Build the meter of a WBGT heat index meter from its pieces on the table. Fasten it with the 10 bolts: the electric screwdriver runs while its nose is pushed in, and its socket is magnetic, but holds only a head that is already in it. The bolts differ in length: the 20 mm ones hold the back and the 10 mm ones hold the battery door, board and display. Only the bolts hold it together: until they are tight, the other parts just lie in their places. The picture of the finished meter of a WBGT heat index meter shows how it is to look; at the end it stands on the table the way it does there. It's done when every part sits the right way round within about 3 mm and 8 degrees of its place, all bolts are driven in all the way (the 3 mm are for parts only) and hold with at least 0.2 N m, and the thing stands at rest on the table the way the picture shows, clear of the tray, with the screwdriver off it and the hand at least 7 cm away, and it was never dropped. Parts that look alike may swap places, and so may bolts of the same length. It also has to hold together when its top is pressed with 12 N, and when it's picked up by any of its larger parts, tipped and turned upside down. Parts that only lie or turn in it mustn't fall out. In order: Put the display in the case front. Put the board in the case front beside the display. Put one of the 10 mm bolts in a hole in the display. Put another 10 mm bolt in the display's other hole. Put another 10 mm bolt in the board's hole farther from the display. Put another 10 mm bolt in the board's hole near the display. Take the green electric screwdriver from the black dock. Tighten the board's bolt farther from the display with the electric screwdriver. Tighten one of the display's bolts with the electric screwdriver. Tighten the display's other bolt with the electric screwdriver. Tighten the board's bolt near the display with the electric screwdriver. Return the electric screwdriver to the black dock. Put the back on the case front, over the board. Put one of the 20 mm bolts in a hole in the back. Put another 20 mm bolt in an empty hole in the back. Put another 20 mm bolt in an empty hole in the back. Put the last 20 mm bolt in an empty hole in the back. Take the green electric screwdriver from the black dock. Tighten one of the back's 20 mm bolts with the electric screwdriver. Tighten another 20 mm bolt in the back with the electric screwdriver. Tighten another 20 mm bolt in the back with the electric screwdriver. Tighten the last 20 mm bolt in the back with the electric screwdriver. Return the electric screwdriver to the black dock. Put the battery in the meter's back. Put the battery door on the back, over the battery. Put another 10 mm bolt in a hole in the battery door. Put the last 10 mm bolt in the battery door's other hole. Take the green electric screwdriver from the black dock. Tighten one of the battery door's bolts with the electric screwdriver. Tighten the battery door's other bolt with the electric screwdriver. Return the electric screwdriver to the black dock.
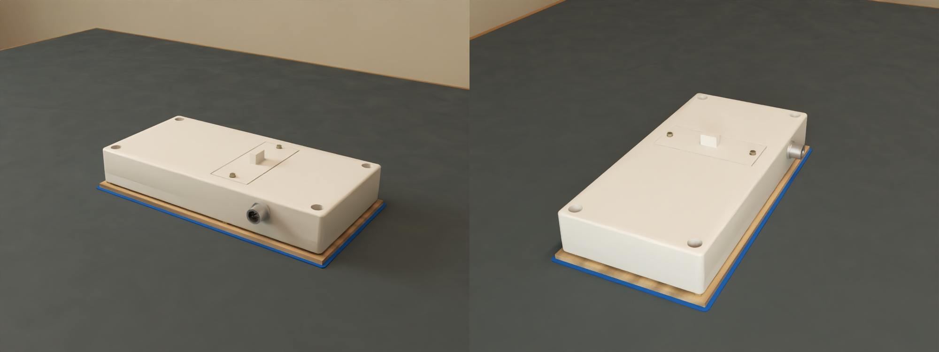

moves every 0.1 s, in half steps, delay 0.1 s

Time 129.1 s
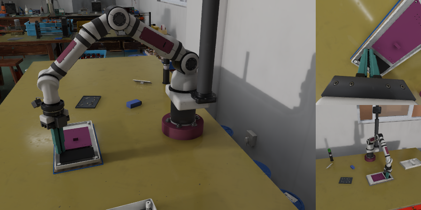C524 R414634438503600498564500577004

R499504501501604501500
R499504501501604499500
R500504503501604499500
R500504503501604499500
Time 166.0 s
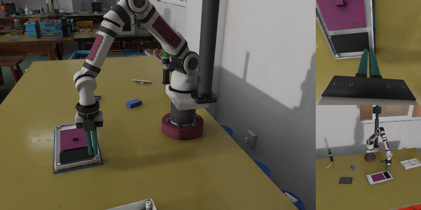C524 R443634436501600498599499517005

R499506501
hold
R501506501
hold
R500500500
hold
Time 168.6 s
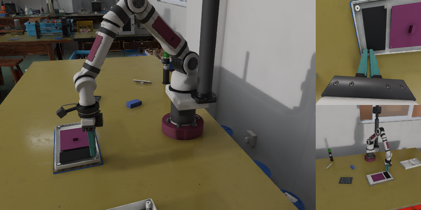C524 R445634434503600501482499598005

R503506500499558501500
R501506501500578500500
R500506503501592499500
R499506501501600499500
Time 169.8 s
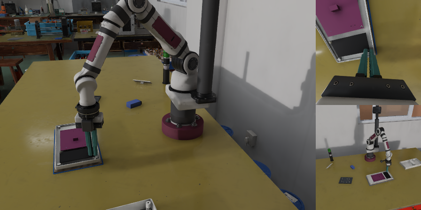C524 R442634436500600497600500495005

R501506501501604499500
R501506501500604500500
R501506501500604500500
R501506501500604500500
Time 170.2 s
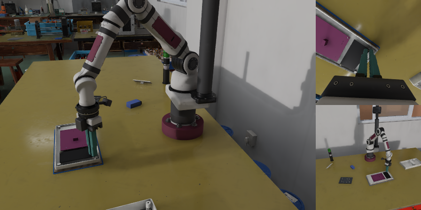C524 R443634438498600498571500429005

R501506501500604497500
R501504501501604499500
R501504501500602500500
R503504500500604500500
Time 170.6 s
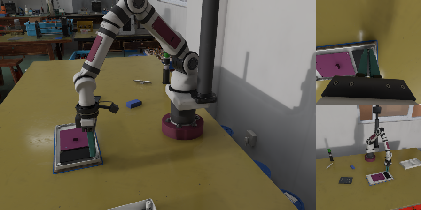C524 R445634438497600499505499400005

R503504500500604500500
R503504500500604500500
R503504500499604499500
R501504499499604499500
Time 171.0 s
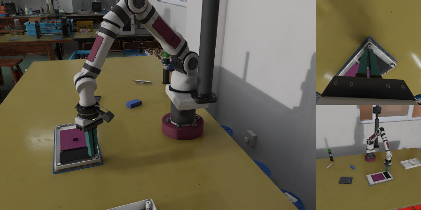C524 R446634438497600502437499423005

R501504499500602500500
R501504499500602500500
R501504499500604500500
R499504499499604501500
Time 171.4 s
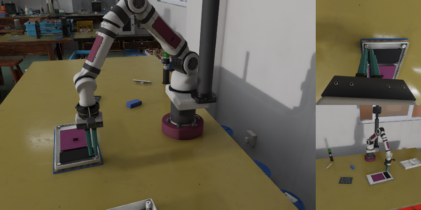C524 R447634436499600503401499485005

R499502499499604501500
R499502499499600501500
R499502499500582500500
R499504499500558500500
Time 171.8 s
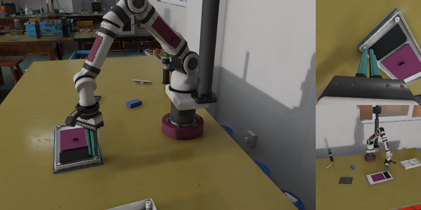C524 R447634435501600503416500555005

R497504500499532501500
R497504500500512503500
hold
hold
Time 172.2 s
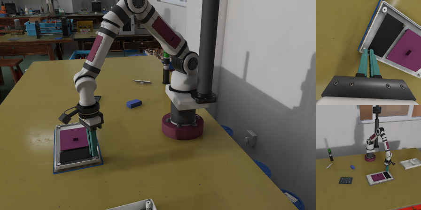C524 R446634434502600502434500575005

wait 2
R497502500
R497502500499502501514
R497502500500502500507
R500502500500500500500
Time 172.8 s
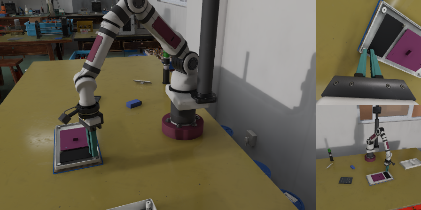C524 R446634434502600502435500576016

hold
R500496500
R500482500
R499466499
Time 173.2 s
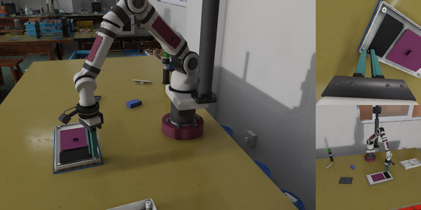C524 R446634434502600502434500575012

R500458500
R500458503
R500472503
R499488501
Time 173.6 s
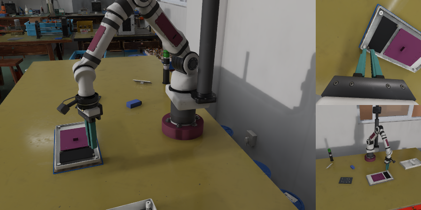C524 R446626434501600502434500575012

hold
hold
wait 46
R500500503
R498498509500494500500
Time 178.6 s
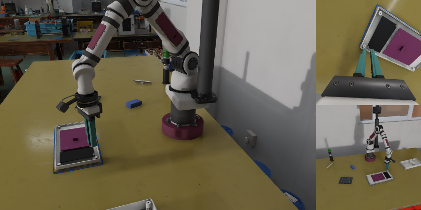C524 R446625434502600502434500575012

R494498522500486500500
R488496543500470500500
R482496562497456500503
R475496575497446500500
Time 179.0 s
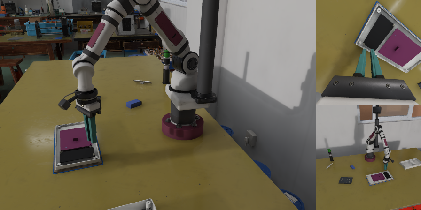C524 R444624441501600502424500565012

R474496582499440501500
R473496586499438501496
R474496588499438501500
R476496586500438503500
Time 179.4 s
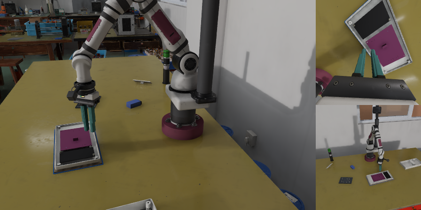C524 R439624459501600499404501527015

R477496585500440503500
R474498585500440503500
R473500586500440503500
R473502586499440504500
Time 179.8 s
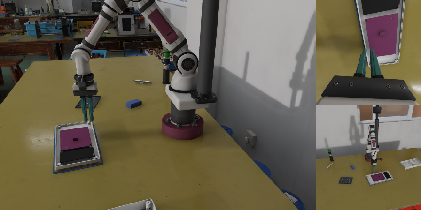C524 R435623477499600498401499484010

R474502588499438504500
R473500589500438506500
R473502589500438506500
R473506589499438507500
